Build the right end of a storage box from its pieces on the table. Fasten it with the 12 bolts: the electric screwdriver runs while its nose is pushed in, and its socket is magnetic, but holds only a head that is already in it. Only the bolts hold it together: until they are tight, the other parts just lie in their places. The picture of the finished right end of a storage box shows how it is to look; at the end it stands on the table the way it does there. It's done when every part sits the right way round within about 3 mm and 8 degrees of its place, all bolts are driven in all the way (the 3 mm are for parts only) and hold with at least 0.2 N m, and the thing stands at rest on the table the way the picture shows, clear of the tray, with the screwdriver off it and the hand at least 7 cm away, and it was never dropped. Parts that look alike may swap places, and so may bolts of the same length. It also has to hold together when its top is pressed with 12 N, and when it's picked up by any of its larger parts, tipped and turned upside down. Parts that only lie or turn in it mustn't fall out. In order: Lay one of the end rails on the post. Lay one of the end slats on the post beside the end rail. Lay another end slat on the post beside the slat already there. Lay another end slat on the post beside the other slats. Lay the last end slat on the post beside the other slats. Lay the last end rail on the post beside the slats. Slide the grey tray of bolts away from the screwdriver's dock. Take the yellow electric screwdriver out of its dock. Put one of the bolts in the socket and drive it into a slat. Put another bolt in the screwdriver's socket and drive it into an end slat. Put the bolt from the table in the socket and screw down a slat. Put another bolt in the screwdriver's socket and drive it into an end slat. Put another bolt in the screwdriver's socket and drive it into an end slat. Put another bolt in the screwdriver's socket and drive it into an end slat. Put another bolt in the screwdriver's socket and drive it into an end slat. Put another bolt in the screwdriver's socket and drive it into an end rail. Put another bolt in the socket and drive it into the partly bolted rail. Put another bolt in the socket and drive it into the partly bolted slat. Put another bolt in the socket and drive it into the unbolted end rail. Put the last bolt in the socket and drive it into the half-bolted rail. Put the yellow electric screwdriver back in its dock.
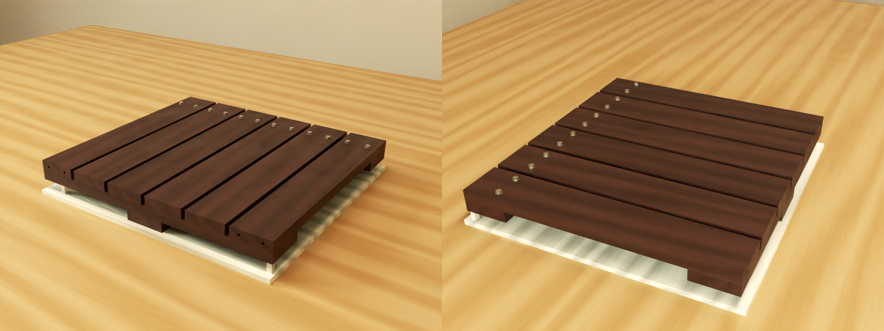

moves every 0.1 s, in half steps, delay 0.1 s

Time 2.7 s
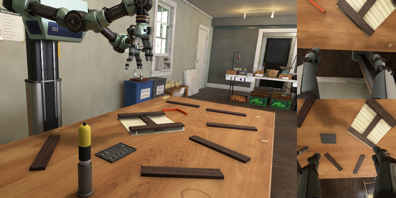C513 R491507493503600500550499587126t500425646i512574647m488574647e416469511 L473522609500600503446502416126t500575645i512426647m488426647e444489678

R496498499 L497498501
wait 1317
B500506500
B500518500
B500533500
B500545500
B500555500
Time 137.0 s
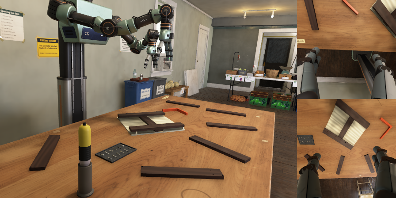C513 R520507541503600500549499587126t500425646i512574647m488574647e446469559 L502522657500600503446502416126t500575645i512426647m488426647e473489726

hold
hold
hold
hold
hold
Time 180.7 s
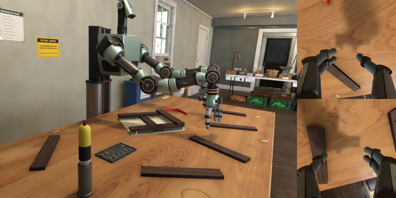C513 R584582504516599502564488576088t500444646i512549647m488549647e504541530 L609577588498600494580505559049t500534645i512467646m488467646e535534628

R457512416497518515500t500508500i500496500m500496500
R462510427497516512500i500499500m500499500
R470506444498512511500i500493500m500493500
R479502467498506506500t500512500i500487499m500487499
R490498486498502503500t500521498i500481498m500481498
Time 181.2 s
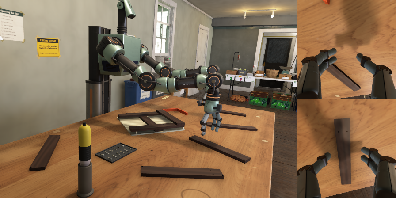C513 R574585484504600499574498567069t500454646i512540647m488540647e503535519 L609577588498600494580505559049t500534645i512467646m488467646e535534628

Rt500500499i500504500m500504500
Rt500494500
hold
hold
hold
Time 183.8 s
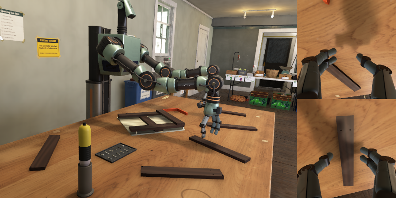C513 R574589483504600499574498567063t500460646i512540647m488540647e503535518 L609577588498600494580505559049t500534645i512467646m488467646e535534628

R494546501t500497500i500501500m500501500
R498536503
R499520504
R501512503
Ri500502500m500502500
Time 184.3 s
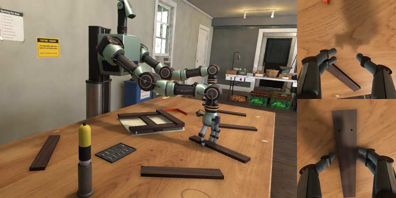C513 R574599483505600500575496566060t500461645i512538646m488538646e502536519 L609577588498600494580505559049t500534645i512467646m488467646e535534628

Rt500499500
R496500502t500499500
Rt500506500i500494500m500494500
Rt500512500i500488500m500488500
Ri500488500m500488500
Rt500512500i500488500m500488500
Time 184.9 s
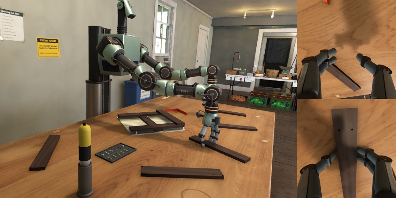C513 R574599483505600499575497566046t500467646i512530647m488531647e503535519 L609577588498600494580505559049t500534645i512467646m488467646e535534628

Rt500502499i500499499m500499499
Rt500510497i500495498m500494498
Rt500519493i500489496m500488496
Rt500522493i500486496m500485496
Rt500523493i500483496m500483496
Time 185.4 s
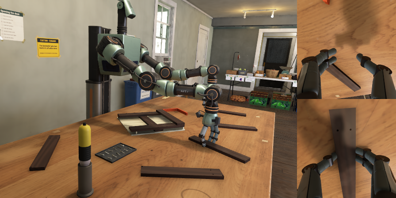C513 R574599483505600500575497566042t500469644i512528646m488528646e503535519 L609577588498600494580505559049t500534645i512467646m488467646e535534628

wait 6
R498492503
R498480503
R498462503
R496448502
R496448502m500482495
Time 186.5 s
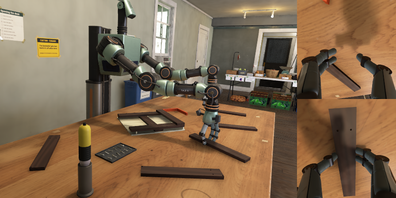C513 R574596483505600500575496566041t500470645i512528646m488529646e502536518 L609577588498600494580505559049t500534645i512467646m488467646e535534628

R496456502
R497468501
hold
hold
hold
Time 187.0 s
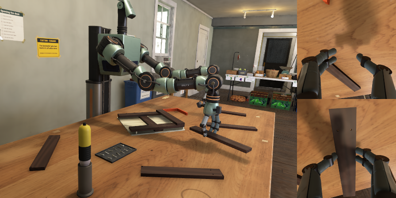C513 R574587483505600500575496566041t500470645i512528646m488529646e502536518 L609577588498600494580505559049t500534645i512467646m488467646e535534628

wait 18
Rt500521494
hold
hold
hold
R496494502 L498498506
R496490502 L500498514
R498484503 L504498527
R499474502 L513496549
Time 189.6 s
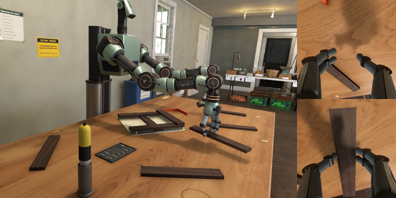C513 R574586483505600500575496566041t500470645i512528646m488528646e502536518 L610577590498600494580505559049t500534645i512467646m488467646e535534629

R501468503 L520498571
R499472504 L522500582
R498480506 L521500577
L516498556
L506496531
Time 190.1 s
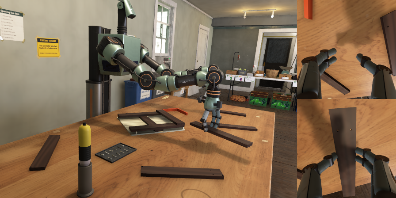C513 R574581483505600500575496566041t500470645i512528646m488528646e503535517 L616577608498600493580505559049t500534645i512467646m488467646e539538639

Ri500483495 L500496514
R497496501
hold
hold
hold
hold
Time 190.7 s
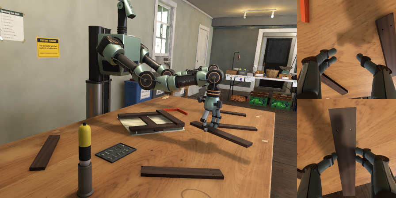C513 R574581483505600500575496566041t500469645i512528646m488528646e503534517 L616577610498600494580505559049t500534645i512467646m488467646e539539640

B497500500
B489499500
B476498500
B462498500
B451497500
B444497500
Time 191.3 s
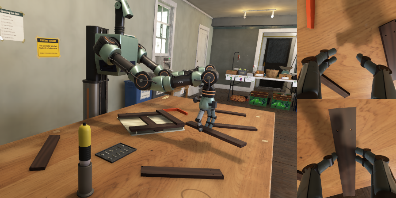C513 R563581486504600500575497566041t500469645i512528646m488528646e488535521 L605577613498600494580505559049t500534645i512467646m488467646e524539644

B438496500
B437496500
B438496501
B443497501
B450497500
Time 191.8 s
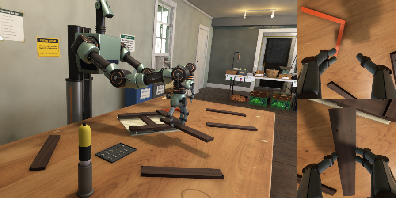C513 R534581493505600500575496566041t500469645i512528646m488528646e463534527 L576577620498600494580505559049t500534645i512467646m488467646e499539650

Rm500482494 B460498500
B473498500
B487499500
Rt500522494
L504502501
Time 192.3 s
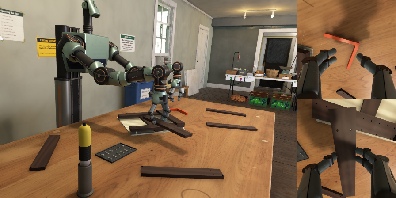C513 R515580497505600500575496566041t500469645i512528646m488528646e445534531 L557576624499600494580505559049t500534645i512467646m488467646e481538654

Rm500483495
hold
Ri500484496
hold
hold
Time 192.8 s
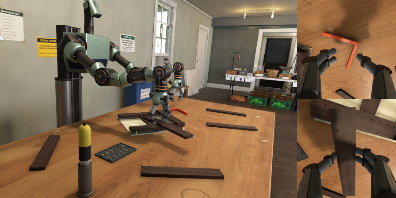C513 R516581497505600500575496566041t500469645i512528646m488528646e445535531 L558577624499600494580505559049t500534645i512467646m488467646e481539654

hold
hold
hold
R496496502
hold
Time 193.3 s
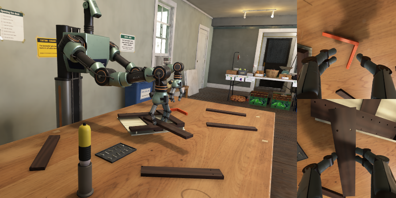C513 R516581497505600500575496566041t500469645i512528646m488528646e445534531 L558577624498600494580505559049t500534645i512467646m488467646e481538654

hold
hold
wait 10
R499494504500504500500
R506486509500518500500
R516474516501536498500
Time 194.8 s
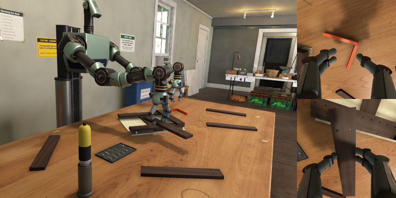C513 R517581497505600500576496564041t500469645i512528646m488528646e445534532 L558577624498600494580505559049t500534645i512467646m488467646e481538654

R527460525502560497500
R534450532502578497500
R539446535504590498500
R539450535504594498500
R534454539507594497500
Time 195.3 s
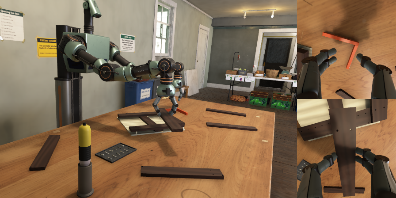C513 R525570505506600499600494505041t500469645i512528646m488528646e452525535 L558577624498600494580505559049t500534645i512467646m488467646e481538654

R527460542508596496500
R521468545509598497500
R518478545510598499500
R513486549511600498500
R507496550513600499500
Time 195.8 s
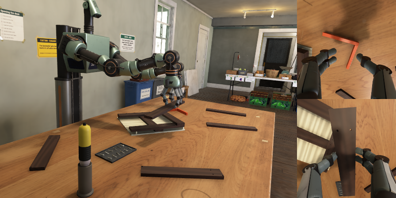C513 R533562517508600500567495426041t500469645i512528646m488528646e455523541 L558577624498600494580505559049t500534645i512467646m488467646e481538654

R500510550514598500500
R495516547514594500500
R490526551516598501500
R485532552518598502500
R481540554519596503500
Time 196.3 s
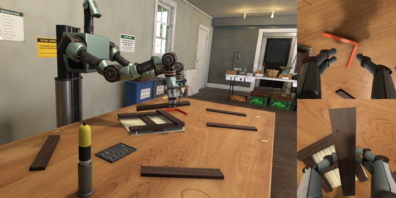C513 R534566530511599505484507402041t500469645i512528646m488528646e452534548 L558577624498600494580505559049t500534645i512467646m488467646e481538654

R477548557519596503500
R476554554519594503500
R477556549519588503500
R480550537515564503500
R485546526512542503500
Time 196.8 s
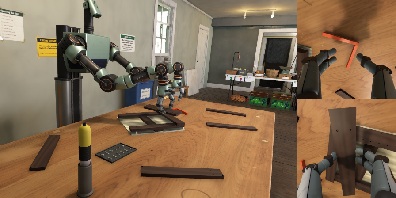C513 R530579542515598511421519442041t500469645i512528646m488528646e445547555 L558577624498600494580505559049t500534645i512467646m488467646e481538654

R492530512506520502500
R495518504
hold
R497500501500500500500
hold
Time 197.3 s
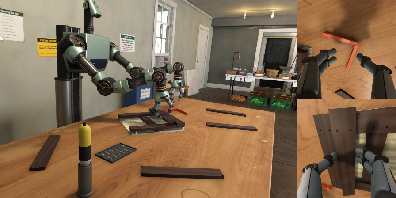C513 R528587545516598514410520460041t500469645i512528646m488528646e441551558 L558577624498600494580505559049t500534645i512467646m488467646e481538654

hold
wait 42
R499500502501500498500
R499508502504500498500
R497512501
R497510498
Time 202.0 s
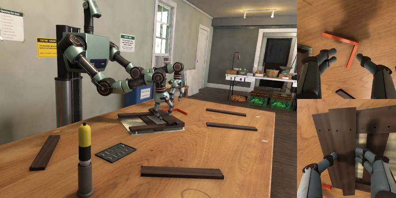C513 R528588546517597515411522461041t500469645i512528646m488528646e441552557 L558577624498600494580505559049t500534645i512467646m488467646e481538654

R498508499
hold
R497502501
hold
hold
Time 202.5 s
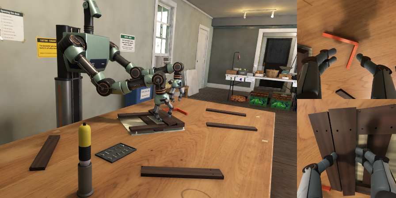C513 R528590545517597515411522461042t500469645i512528646m488528646e441552557 L558577624498600494580505559049t500534645i512467646m488467646e481538654

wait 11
Rm500482494
Rt500517496i500489498m500486496
Rt500513497i500492498m500489497
Rt500507499i500496500m500495499
R499498502t500501500i500499500m500499500
Rt500499500i500501500m500501500
R501498503t500498500i500503500m500503500
R502496501m500502500
hold
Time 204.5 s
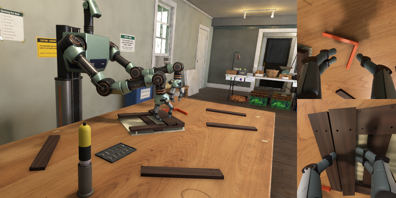C513 R529590545517597515411522461046t500466646i512530646m488530646e441552557 L558577624498600494580505559049t500534645i512467646m488467646e481538654

Ri500502500m500502500
hold
hold
Ri500501500
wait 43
R496494499
R494486498
R494478498
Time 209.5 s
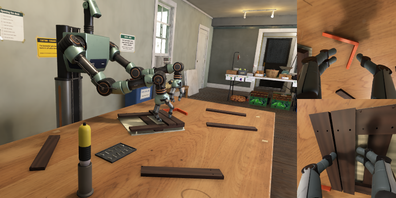C513 R529590545517597515411522461049t500466646i512532646m488532646e441552557 L558577624498600494580505559049t500534645i512467646m488467646e481538654

R496468499
R498460499
R498458499
R498464499
R497476501
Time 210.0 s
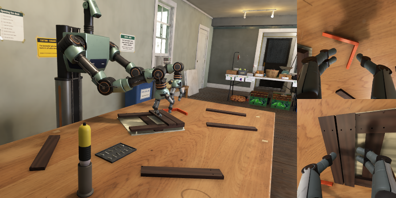C513 R528581545517597515411522461049t500466646i512532646m488532646e443550556 L558577624498600494580505559049t500534645i512467646m488467646e481538654

R497486501
hold
hold
hold
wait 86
B504497500
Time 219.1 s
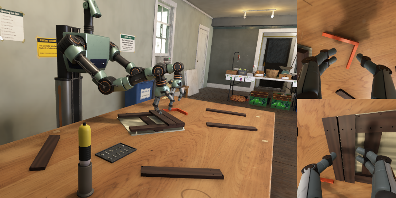C513 R528579545517597515411522461049t500466646i512532646m488532646e443549556 L558577624498600494580505559049t500534645i512467646m488467646e481538654

B512492500
B523484500
B535476500
B543471500
B549467500
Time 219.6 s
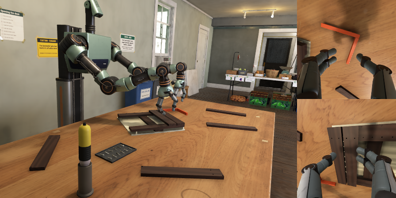C513 R534578537517597515411522461049t500466646i512532646m488532646e450549548 L564577617498600493580505559049t500534645i512467646m488467646e488538646

B552464500
B553463500
B551465500
B546468500
B538474500
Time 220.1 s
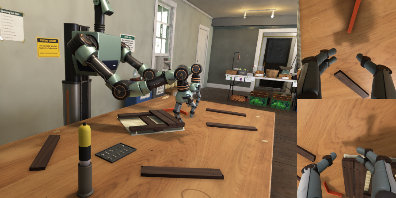C513 R555579511517597515411522461049t500466646i512532646m488532646e470549522 L585577590498600494580505559049t500534645i512467646m488467646e508538620

B529480500
B520487500
hold
hold
hold
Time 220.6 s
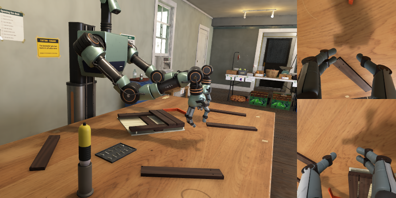C513 R566579498517597516411522461049t500466646i512532646m488532646e480550510 L596577577498600494580505559049t500534645i512467646m488467646e518539608

hold
hold
hold
hold
hold
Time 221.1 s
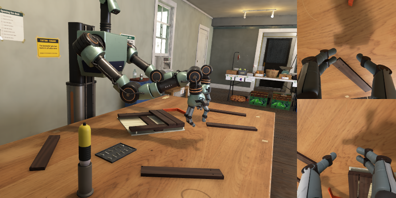C513 R566579498517597515411522461049t500466646i512532646m488532646e480549510 L596577578498600494580505559049t500534645i512467646m488467646e518538608

hold
hold
hold
hold
hold
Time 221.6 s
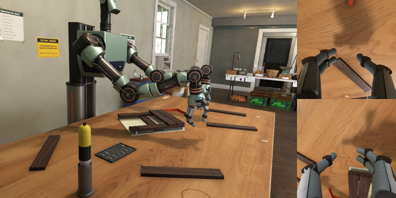C513 R566579498517597515411522461049t500466646i512532646m488532646e480549510 L596577578498600494580505559049t500534645i512467646m488467646e518538608

hold
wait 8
R496498495500498500500
R488500485497494501500
R479500467494484501500t500492500i500508500m500508500
R467502442493474500500t500489500i500511500m500512500
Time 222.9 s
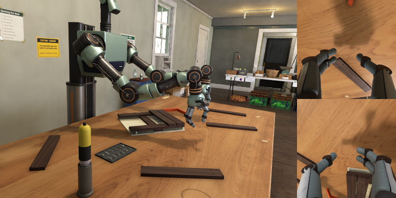C513 R563579495516598514413520455051t500465646i512534646m488533646e479550508 L596577578498600494580505559049t500534645i512467646m488467646e518538608

R457504423492468502500
R452506417489464502500i500506500
R449506414489462502500
R449504411491462503500
R450504409491462503500
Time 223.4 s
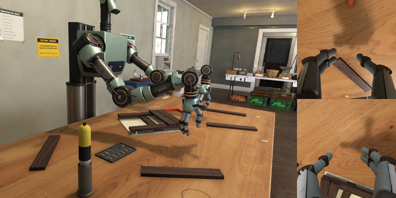C513 R551581473510599510432514428071t500455646i512543646m488544646e472551493 L595577578498600494580505559049t500534645i512467646m488467646e518538608

R449504411491462503500
R452504417492464504500
R450502416492464504500
R449504418492464504500
R447506417492462504500
